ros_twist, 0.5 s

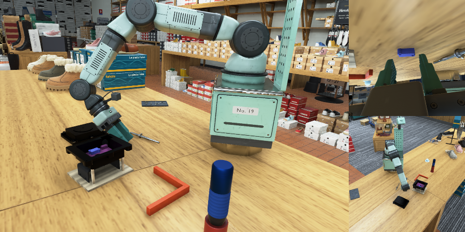R 383 136 31, -69 4 -73, 2 -100 -7, 42. Camera 81 870 389, 17 -93 -32, -98 -19 4

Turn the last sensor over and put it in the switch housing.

twist: {linear: {x: -0.002, y: 0.000, z: 0.005}, angular: {x: 0.28, y: -0.36, z: 0.51}}
gripper: {position: 0.042}
